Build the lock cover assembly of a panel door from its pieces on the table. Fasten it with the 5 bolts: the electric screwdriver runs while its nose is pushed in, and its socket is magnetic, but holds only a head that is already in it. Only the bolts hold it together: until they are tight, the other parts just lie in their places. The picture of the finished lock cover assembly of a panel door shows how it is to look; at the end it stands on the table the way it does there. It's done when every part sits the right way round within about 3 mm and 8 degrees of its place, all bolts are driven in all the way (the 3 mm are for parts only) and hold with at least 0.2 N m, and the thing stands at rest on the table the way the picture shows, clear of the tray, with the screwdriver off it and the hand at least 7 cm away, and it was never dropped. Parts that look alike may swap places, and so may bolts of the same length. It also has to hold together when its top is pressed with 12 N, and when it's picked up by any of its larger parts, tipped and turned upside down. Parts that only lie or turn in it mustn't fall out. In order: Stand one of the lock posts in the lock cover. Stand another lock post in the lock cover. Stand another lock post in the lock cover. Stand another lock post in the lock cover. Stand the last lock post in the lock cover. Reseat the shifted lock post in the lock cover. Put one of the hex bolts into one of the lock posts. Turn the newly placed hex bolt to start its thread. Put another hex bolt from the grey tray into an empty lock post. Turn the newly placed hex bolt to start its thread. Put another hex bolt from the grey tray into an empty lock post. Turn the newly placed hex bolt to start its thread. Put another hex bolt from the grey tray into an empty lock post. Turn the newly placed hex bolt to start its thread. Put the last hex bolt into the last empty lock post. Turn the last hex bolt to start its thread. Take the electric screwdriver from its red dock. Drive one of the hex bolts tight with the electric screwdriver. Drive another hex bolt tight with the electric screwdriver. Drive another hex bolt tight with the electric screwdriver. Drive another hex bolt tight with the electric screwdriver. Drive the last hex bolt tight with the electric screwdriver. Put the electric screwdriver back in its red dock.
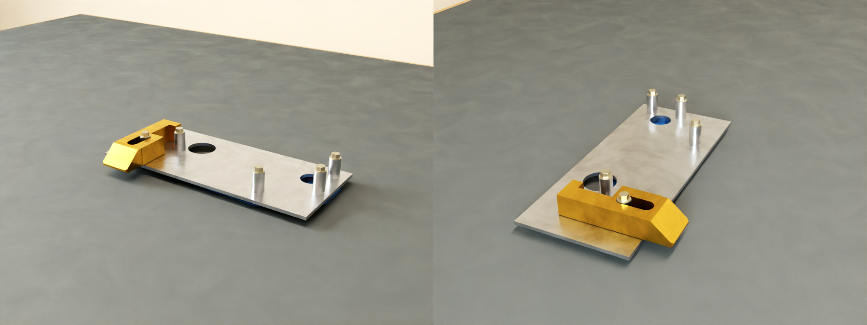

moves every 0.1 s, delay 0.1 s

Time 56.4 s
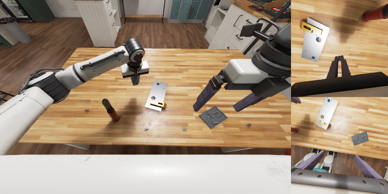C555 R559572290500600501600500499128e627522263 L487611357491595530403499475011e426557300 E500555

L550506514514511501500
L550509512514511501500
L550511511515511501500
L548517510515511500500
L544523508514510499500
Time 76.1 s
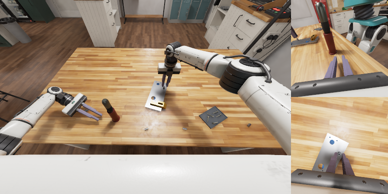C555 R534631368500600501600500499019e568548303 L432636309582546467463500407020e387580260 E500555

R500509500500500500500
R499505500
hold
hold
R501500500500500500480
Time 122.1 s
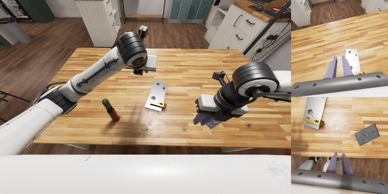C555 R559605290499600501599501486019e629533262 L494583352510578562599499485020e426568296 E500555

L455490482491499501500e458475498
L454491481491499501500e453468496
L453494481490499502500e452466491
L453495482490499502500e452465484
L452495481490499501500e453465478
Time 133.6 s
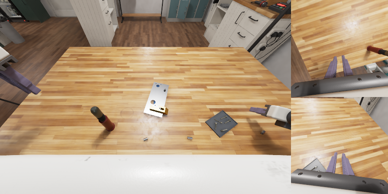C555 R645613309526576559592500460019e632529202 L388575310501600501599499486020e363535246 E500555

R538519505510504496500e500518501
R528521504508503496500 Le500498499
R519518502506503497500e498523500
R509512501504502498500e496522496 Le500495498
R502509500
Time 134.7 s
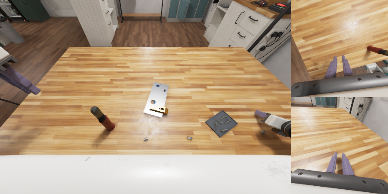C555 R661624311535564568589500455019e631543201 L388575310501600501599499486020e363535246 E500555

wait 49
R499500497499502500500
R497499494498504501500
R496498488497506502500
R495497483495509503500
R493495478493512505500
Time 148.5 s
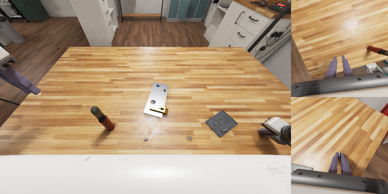C555 R652628285542587528554501416011e631539199 L388575310501600501599499486020e363535246 E500555

R492491505498502503500
R485488510497504505500
R476486517495505508500
R466485522494506511500
R460487525493508513500
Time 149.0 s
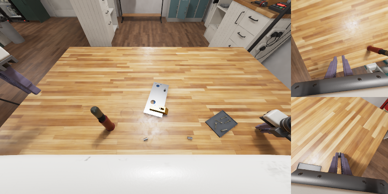C555 R645623290536591522550501413011e633538205 L388575310501600501599499486020e363535246 E500555

R458491527493509514500
R457493528493508514500
R457495527494508514500
R456496527495509515500e497486545
R456496527495509516500 Le500499499
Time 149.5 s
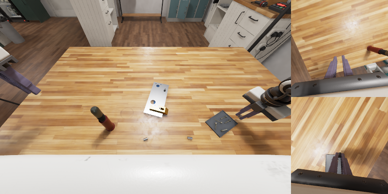C555 R621618304513599506535501406011e637533232 L388575310501600501599499486020e363535245 E500555

R456497527496508516500e492488539
R456497528497508515500 Le500502501
R456498529497509515500e488494535
R456499529497509516500
R457498531499508516500
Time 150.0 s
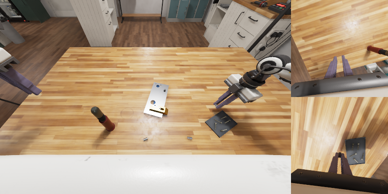C555 R597617320484599497519500402011e632529255 L388576310501600500599499486020e363535245 E500555

R457501530499508516500
R457500530499509516500
R458500528500509516500
R458500527501509515500e488509517
R457500527501509516500 Le500502501
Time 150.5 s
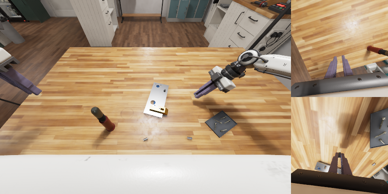C555 R572617337454589499502500400011e624532270 L388576310501600501599499486020e363535245 E500555

R457501527502509516500e487515516
R457503527502509516500 Le500505502
R457501528503509515500e486519514
R457505528503509515500
R458504529503509515500
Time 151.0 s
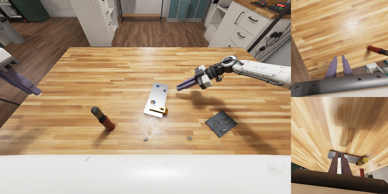C555 R548618352431571510486500401011e616542279 L388576310501600500599499486020e363535245 E500555

R461507525503508514500
R467507521504507512500
R476509516503506509500
R486509510502504506500
R493506504
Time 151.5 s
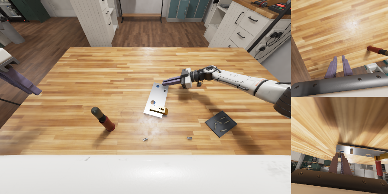C555 R528621365418552524472500404011e606556285 L388576310501600501599499486020e363535245 E500555

R497503501501501501500
hold
hold
hold
hold
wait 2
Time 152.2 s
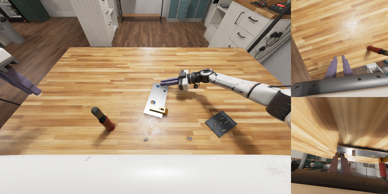C555 R526623366417549526470501405011e605558285 L388576310501600501599499486020e363535245 E500555

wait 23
R501502501
R501503501
R500503500
R501504500
hold
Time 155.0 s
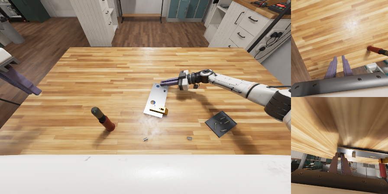C555 R526624367417549526470500405011e604559285 L388576310501600501599499486020e363535245 E500555

R500502500
hold
R500500501500500500515
R501500500500500500508
hold
R500500500
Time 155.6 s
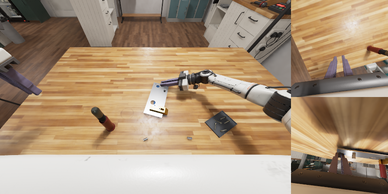C555 R527625367417549526470500405011e604560285 L388576310501600501599499486020e363535245 E500555

hold
hold
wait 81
R500498501
R500495501
R499491500
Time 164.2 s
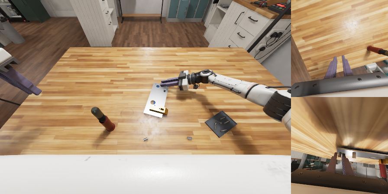C555 R527624367417549526470500405019e604560285 L388576310501600501599499486020e363535245 E500555

R500487500
R501484497499500498500e509483501
R503483493498500495500
R508485487497500492500
R511488481496500489500
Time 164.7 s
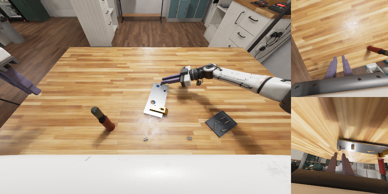C555 R528616365420554526470500405019e608552285 L388576310501600500599499486020e363535245 E500555

R515492475495500485500
R517495471495500483500
R518497470494500482500
R518498470494501482500
R518499469494501482500
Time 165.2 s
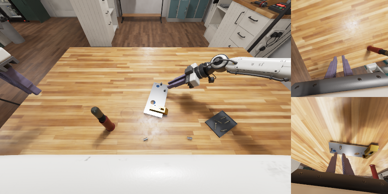C555 R536612350440577520469501405019e616531281 L388576310501600501599499486020e363535245 E500555

R517499468493500482500e500475496
R517499469493500482500e501485496
R519500470493500482500e501491497
R519501470493501482500e500495499
R519501469493501482500e498496501
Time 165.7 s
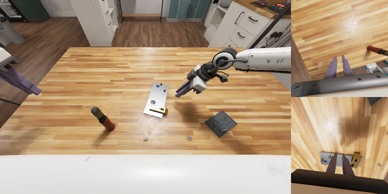C555 R546612333469594511468501405019e617519278 L388576310501600501599499486020e363535245 E500555

R519502469493501482500e496497504
R518502470493501481500
R518502470493500481500
R518502470493500482500
R518502470493501483500e487498511
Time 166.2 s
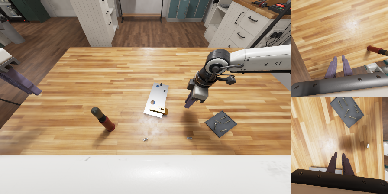C555 R556613316504600500466501406019e614516280 L388576310501600501599499486020e363535245 E500555

R518501470493501482500e489505511
R518502470493501482500
R517503470493501483500
R518503469493500483500e482504516
R519504469493501482500e485514515
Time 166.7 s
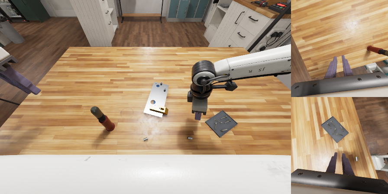C555 R566613299536592487464501407019e606515287 L388575310501600501599499486020e363535246 E500555

R518505470493501482500
R518504470493501483500
R518504471493501483500
R518506470493501483500
R517508472493501483500
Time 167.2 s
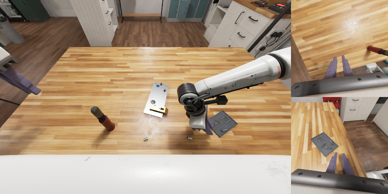C555 R577616282564573475463501407019e596522295 L388575310501600501599499486020e363535246 E500555

R515510473493501483500
R512512477494501486500
R510512482495500489500
R507510488496500492500
R504507494498501496500
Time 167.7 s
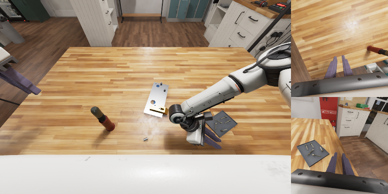C555 R584622269580550467462500408019e585536301 L388575310501600501599499486020e363535245 E500555

R501504498
R500502500500500500500
hold
hold
hold
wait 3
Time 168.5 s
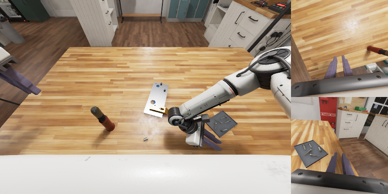C555 R584624268581547466461500408019e583539301 L388575310501600501599499486020e363535245 E500555

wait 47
R499500501501500501500
R498500502502500503500
R498499504502499507500
R497498507504498510500
R495499510505498513500
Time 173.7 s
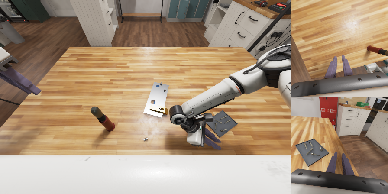C555 R584623270578555469462500407019e586537300 L388575310501600501599499486020e363535245 E500555

R493499512506499516500
R493498513506498517500
R493498514506498517500e537489478
R493498514507498517500e541496473
R494498513507498517500e542501468
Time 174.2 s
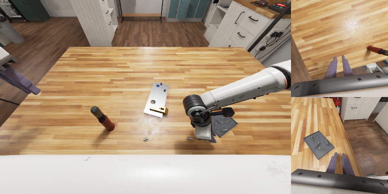C555 R580622277558579479466500406019e601527292 L388575310501600500599499486020e363535246 E500555

R494498512506498517500
R493499512505498517500
R492497512506498517500
R493497510506498518500
R493497509506498518500
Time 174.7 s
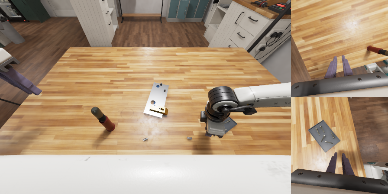C555 R576621284529595492469501405019e621527274 L388576310501600501599499486020e363535245 E500555

R492497508505498517500
R490497507505498517500
R489497506505498518500
R489497504505498518500
R490497503505498518500
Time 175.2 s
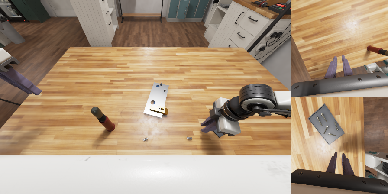C555 R571620288495600502473501404019e634530249 L388576310501600501599499486020e363535245 E500555

R489497501505498518500
R488497500505498518500
R487498499504498518500
R487498498504498518500
R487499496504498518500
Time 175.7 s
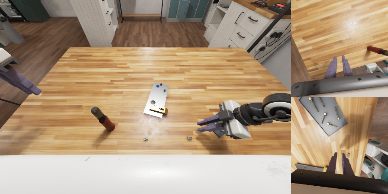C555 R565618288461592510477501403019e637535228 L388576310501600501599499486020e363535245 E500555

R487500495504498518500
R487502493504498518500
R488503491504498518500e499497491
R490505489503498519500
R492507488503497518500e501496505
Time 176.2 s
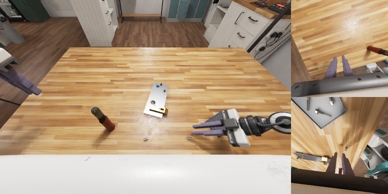C555 R558619284432572514480500402019e636536218 L388576310501600501599499486020e363535245 E500555

R493507489504498517500 Le500504501
R494507489503498515500e501500514
R496505492502498511500 Le500502501
R498505495502499507500e501497516
R498503497501500504500 Le500504501
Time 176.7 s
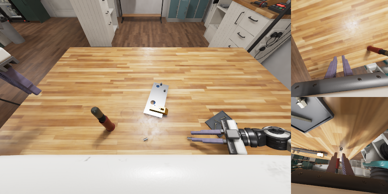C555 R555623279415550514484500401019e636535222 L388576310501600501599499486020e363534245 E500555

Re500497506
Le500504501
Re500497504
Le500503501
Re500498504
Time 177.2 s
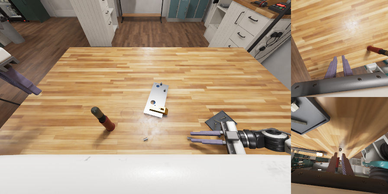C555 R554624278414548515484501401019e637536224 L388576310501600501599499486020e363535245 E500555

Le500503501
Re500498503
Le500502501
Re500498503
Le500502501
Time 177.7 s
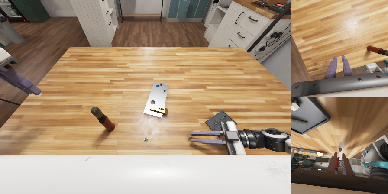C555 R555623278414548515484500401019e637535224 L388576310501600500599499486020e363535245 E500555

Re500499502
Le500502501
Re500498503
Le500502501
Re500499502
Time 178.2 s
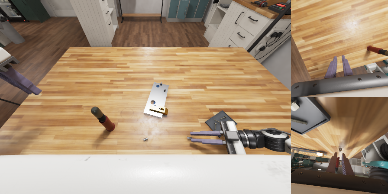C555 R554623278414548515484501401019e637536224 L388576310501600501599499486020e363535245 E500555

Le500502501
Re500498503
Le500502501
Re500499502
hold
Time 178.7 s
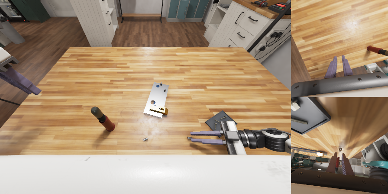C555 R555623278414548515484501401019e637535224 L388576310501600501599499486020e363534245 E500555

hold
hold
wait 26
R500501500
R500504500500499501500
R499507500
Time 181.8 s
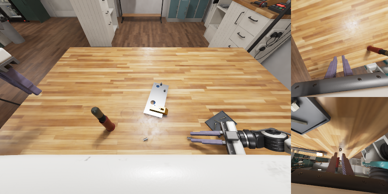C555 R554624278414548514484501401019e637535225 L388576310501600501599499486020e363535245 E500555

R499510500
R500510500
R500507500
R500504500
hold
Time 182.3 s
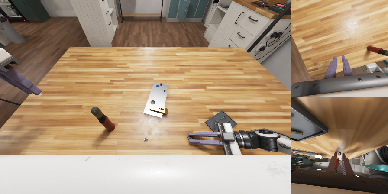C555 R554628278413547514485500401019e637536231 L388576310501600501599499486020e363535245 E500555

hold
R500501500500500500481
hold
hold
hold
hold
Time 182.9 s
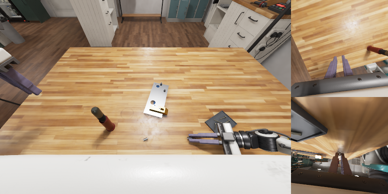C555 R554628278413547514485500401011e637536231 L388576310501600501599499486020e363535245 E500555

hold
R500501501500500500500
hold
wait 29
R500499502500501499500
R500496505500502498500
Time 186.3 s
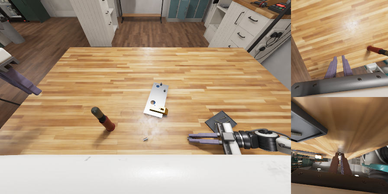C555 R554628278413547513485500401011e637536231 L388576310501600501599499486020e363535245 E500555

R500492509499503497500
R499490513498506494500
R498490519498509491500
R496490523497511489500
R495491522497511490500
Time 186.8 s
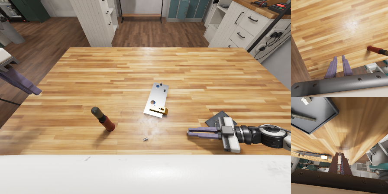C555 R554624286421558522473500404011e637535225 L388576310501600501599499486020e363535245 E500555

R495493520497510491500
R494494517497509491500
R493495515496509492500
R492496514496509493500
R492496513496509493500
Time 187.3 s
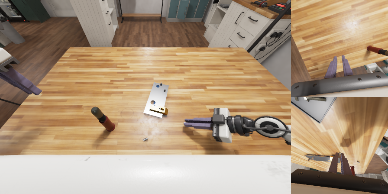C555 R550620296437571530456500410011e637534227 L388576310501600501599499486020e363535245 E500555

R492496514495510491500
R491496516494511490500
R489497518493513490500
R488497517493514490500
R488496516492514489500e484508551
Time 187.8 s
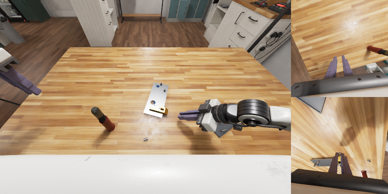C555 R544618304457584533439499421011e635537243 L388576310501600501599499486020e363535245 E500555

R487496516491514490500 Le500500500
R487498514490514491500e474502554
R487498513490513491500 Le500502501
R486496512490513491500e467496546
R485497511490513492500
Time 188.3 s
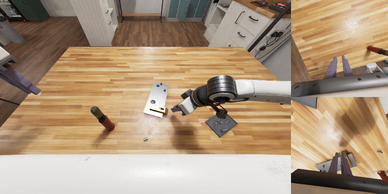C555 R536615313481595524420500439011e622538272 L388575310501600501599499486020e363535245 E500555

R485500510489513493500
R485499511489512493500
R485500510489512494500
R485500510488513495500
R485501511488513495500
